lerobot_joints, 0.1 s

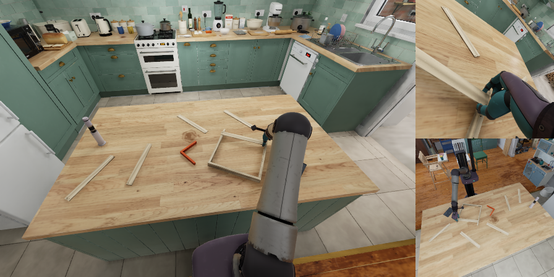R joints 27 63 -1 68 5 12 -5, 680 -306 42, 0 0 -100, 89 -45 0, 16, tips 15 24 124, 15 67 125, 7 44 66, -10 41 58, -21 40 53. Torso joints 662. Base. Camera 24 142 790, 70 -9 -71, -13 -99 0
{"j1.pos": 27.3, "j2.pos": 62.6, "j3.pos": -0.7, "j4.pos": 68.0, "j5.pos": 5.0, "j6.pos": 12.3, "j7.pos": -5.1, "grip.pos": 17, "thumb_x.pos": 15.1, "thumb_y.pos": 24.5, "thumb_z.pos": 124.3, "index_x.pos": 15.5, "index_y.pos": 67.5, "index_z.pos": 125.2, "middle_x.pos": 6.5, "middle_y.pos": 43.8, "middle_z.pos": 65.6, "ring_x.pos": -9.7, "ring_y.pos": 40.7, "ring_z.pos": 58.4, "little_x.pos": -21.1, "little_y.pos": 40.0, "little_z.pos": 52.8, "t1.pos": 661.6, "forward.pos": 0.0, "left.pos": 0.0, "turn_left.pos": 0.0}

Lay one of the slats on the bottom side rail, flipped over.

{"j1.pos": 27.2, "j2.pos": 62.3, "j3.pos": -0.7, "j4.pos": 68.2, "j5.pos": 5.0, "j6.pos": 12.5, "j7.pos": -5.0, "grip.pos": 1, "thumb_x.pos": 15.7, "thumb_y.pos": 32.3, "thumb_z.pos": 123.0, "index_x.pos": 16.3, "index_y.pos": 59.9, "index_z.pos": 123.5, "middle_x.pos": 6.5, "middle_y.pos": 44.8, "middle_z.pos": 63.6, "ring_x.pos": -9.7, "ring_y.pos": 41.5, "ring_z.pos": 57.3, "little_x.pos": -20.9, "little_y.pos": 40.4, "little_z.pos": 52.5, "t1.pos": 661.6, "forward.pos": 0.0, "left.pos": 0.0, "turn_left.pos": 0.0}
